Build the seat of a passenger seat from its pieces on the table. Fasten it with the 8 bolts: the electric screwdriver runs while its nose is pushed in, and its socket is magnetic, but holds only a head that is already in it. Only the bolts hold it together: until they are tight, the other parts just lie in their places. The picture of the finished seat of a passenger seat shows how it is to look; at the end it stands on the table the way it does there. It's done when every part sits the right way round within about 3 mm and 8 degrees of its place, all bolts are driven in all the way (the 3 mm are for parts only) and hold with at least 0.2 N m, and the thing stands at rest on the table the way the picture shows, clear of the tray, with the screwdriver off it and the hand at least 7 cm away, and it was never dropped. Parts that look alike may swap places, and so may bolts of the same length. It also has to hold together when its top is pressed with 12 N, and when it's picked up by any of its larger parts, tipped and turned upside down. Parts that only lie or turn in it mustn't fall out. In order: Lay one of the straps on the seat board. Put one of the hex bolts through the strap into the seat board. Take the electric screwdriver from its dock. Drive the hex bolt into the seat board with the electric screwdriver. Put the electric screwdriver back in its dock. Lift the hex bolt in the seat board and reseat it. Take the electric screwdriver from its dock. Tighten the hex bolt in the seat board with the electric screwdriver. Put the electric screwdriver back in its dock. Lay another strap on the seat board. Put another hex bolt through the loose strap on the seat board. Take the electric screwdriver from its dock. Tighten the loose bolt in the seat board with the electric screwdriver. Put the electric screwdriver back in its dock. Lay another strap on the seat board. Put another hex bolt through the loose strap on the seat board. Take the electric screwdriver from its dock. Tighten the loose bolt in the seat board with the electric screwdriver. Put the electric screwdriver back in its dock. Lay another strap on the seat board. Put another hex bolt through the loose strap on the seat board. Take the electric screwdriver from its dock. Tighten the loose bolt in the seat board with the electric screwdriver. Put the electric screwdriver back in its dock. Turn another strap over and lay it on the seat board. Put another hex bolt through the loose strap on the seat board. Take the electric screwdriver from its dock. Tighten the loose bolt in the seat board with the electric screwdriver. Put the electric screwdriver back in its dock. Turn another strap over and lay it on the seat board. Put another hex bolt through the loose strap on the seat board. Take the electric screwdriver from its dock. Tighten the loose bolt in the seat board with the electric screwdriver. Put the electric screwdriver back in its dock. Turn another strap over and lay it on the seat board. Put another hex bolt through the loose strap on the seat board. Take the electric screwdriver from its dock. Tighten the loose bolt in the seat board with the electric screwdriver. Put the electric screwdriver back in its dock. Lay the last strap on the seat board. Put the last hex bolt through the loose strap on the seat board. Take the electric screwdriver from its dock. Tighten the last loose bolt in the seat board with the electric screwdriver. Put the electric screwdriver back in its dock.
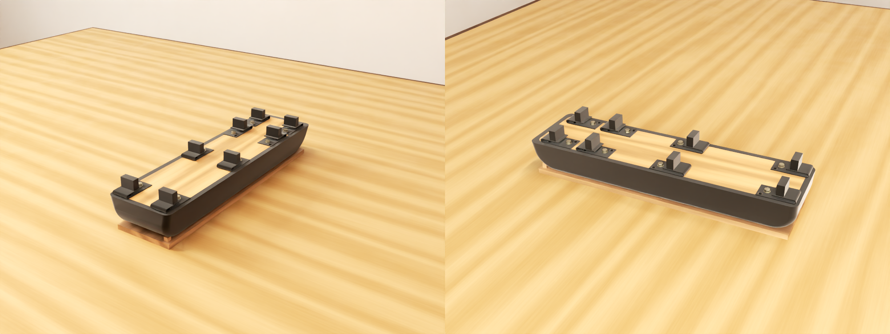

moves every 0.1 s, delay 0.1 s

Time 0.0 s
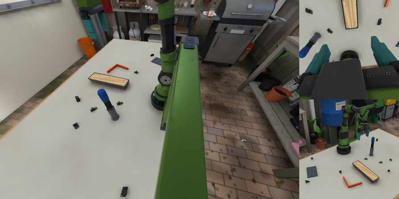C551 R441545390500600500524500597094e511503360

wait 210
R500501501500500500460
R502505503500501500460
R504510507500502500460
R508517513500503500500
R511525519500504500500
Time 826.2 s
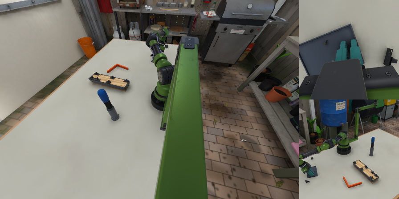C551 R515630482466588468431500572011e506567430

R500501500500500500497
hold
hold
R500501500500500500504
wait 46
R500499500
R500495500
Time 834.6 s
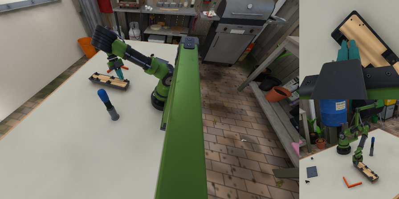C551 R450619394528589463420500440006e460536349

hold
hold
R500500500500500500494
hold
hold
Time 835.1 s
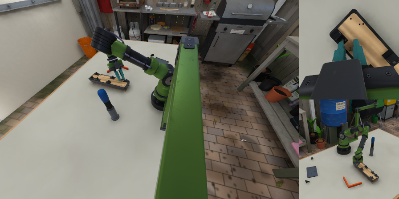C551 R450620394528589463420500440020e459537349

hold
hold
R500500500500500500497
hold
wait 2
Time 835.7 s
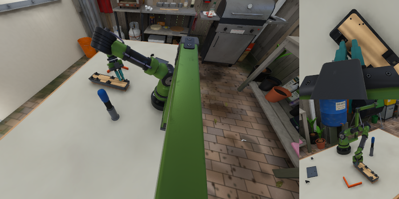C551 R450620394528589463420500439014e459537349

hold
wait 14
R500499500498501499500
R499499500496502498500
R499498501493504496500
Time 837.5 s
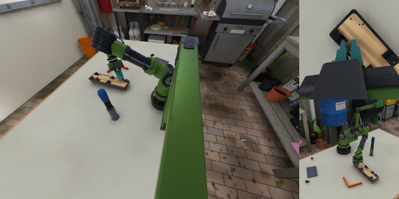C551 R450620394528588462420500440011e459537350

R499498502490507494500
R499498503486509492500
R498498503483509490500
R498498502482508489500
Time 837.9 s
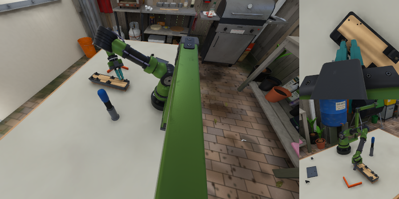C551 R449619395532576443414498449011e457541366

R498499501481506488500
R499500502480504489500
R499500502481502490500
R499500502484501492500e515513545
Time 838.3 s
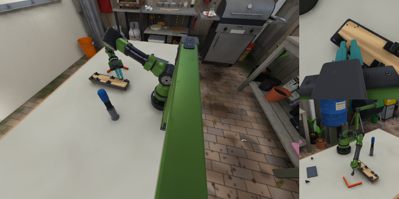C551 R449619396538550422410500457011e460549386

R500500501488500494500
R500499500493500497500e512506523
R501500498497500499500
hold
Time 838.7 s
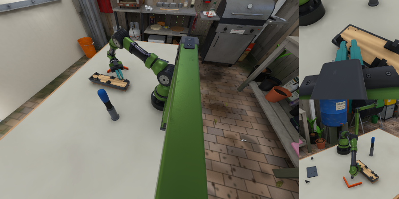C551 R449619396540535416410500457011e464552396

R500501499
hold
hold
hold
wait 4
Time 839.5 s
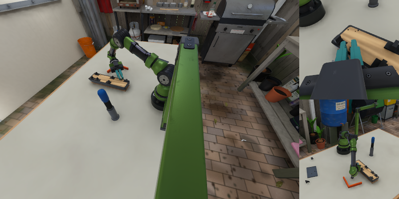C551 R449619396540535415410500457011e464552397

R500500500500500500497
hold
hold
hold
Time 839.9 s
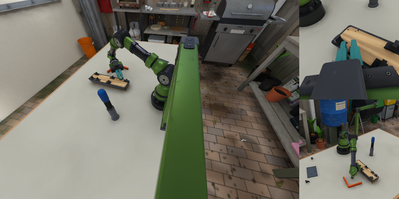C551 R449619396540535415410500457006e464552397

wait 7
R500500500500500500497
hold
hold
hold
R500500500500500500504
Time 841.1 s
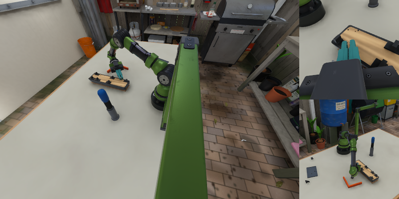C551 R449619396540535415410500457005e464552397

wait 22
R500499500500500500490
R500496499e505495503
R500493499500499503500
R498494500499497509500e507491503
R496495501498494515500
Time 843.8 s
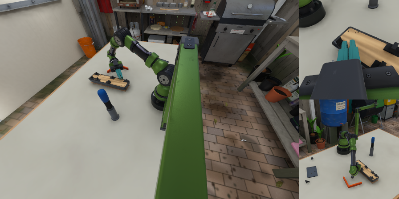C551 R449617395540536416410497456005e467549397

R495495501497491520500
R494495501496488525500
R493497501496487528500
R493498501496485530500
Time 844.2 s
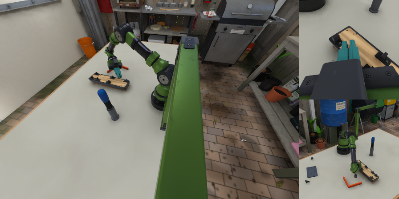C551 R447615396540544419421471446005e468545397

R493499501496484529500
R492499501497483528500
R492500501497481528500
R492500501497480527500
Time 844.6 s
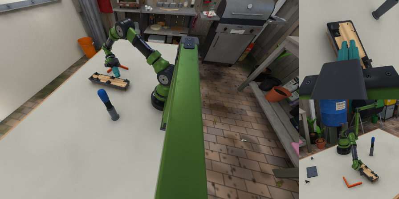C551 R444614396536556426456440433005e471540396

R493499501497480526500
R493498501498479526500
R493499501498478525500
R493499501498477524500
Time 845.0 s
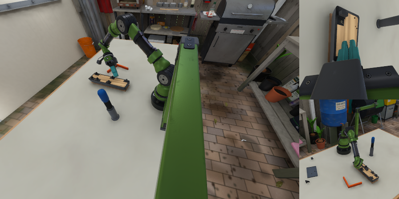C551 R440614397533568434505429430005e474535395

R493499501498476523500
R492499501499475523500
R492500501499474522500
R493499501499474521500
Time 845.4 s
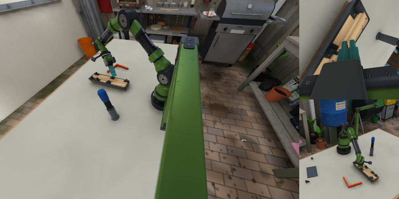C551 R437614397529578444554438442005e477530394

R493499501500473520500
R493499501501473519500
R493500501501472518500
R493500501501471517500
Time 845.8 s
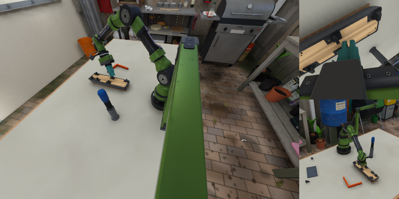C551 R433613398524587457590464477005e481526392

R493500501501471516500
R493499501502470515500
R493499501503470514500
R492499501503469513500e507495500
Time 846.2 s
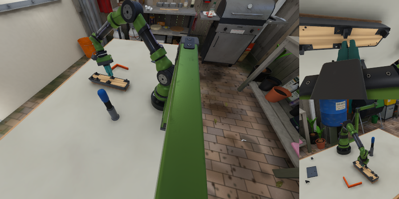C551 R430613398519593470597486520005e484523390

R493500502503469512500
R493500502503469511500
R492500501504468510500
R492501501505468509500
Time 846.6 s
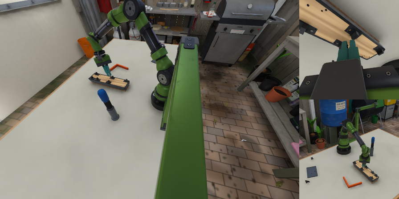C551 R427613399514597482578500562005e486521390

R493502501505470507500
R494502501504473505500
R494501500504478504500
R496502499503484503500
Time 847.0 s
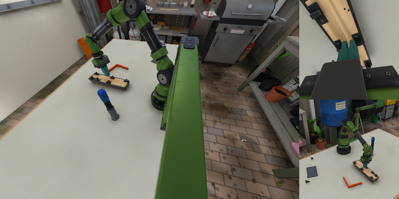C551 R424614399510599493548501588005e486520389

R498503500502491502500
R499504500501496501500
R500502500
hold
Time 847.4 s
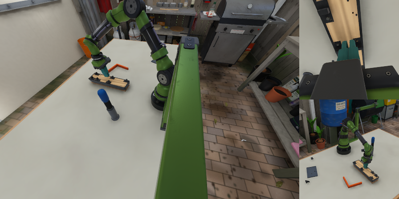C551 R423615399507600498533499594005e486520388

hold
hold
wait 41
R500500500502502500500
R499500499505505500500
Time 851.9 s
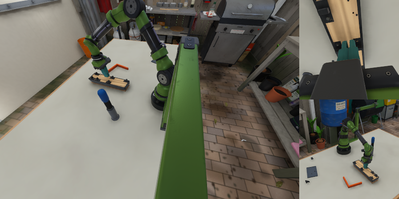C551 R423615399507600498533499594005e486520388

R497500498510509500500
R495499497514513501500
R495499497519518503500
R495499496523521505500
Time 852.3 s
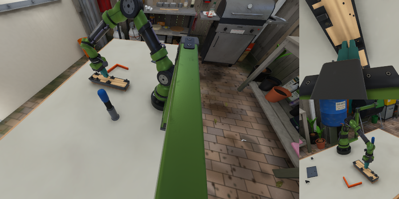C551 R422615398507599514548484586005e484519383

R495499495525522507500
R495500495525522509500e486502472
R495500496525522511500
R495500496525521513500
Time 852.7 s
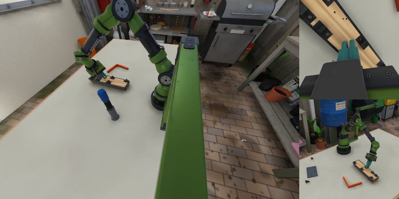C551 R419615396507588547575464556005e479518370

R495500496525519515500
R495500495525518516500
R495500496525517518500
R495500496525515519500
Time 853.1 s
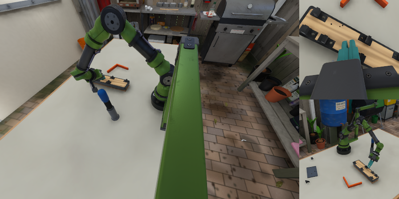C551 R417615394507566575593469519005e471522357

R495501497523512519500
R495503497520509517500
R496504498515506513500
R496505499511504510500
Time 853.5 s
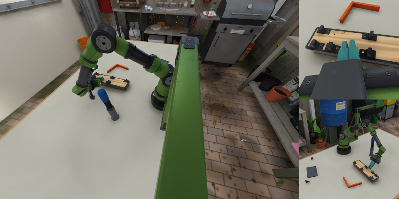C551 R415616393506539592600495495005e461534343

R498506499
R500506499
R501504500500500500500
hold
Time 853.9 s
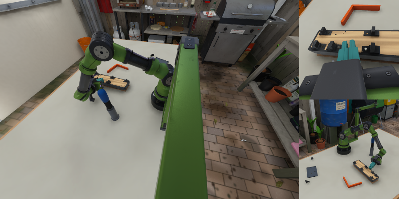C551 R414618392506534594600500493005e460538341

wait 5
R500500500500500500515
R500500500500500500507
hold
hold
hold
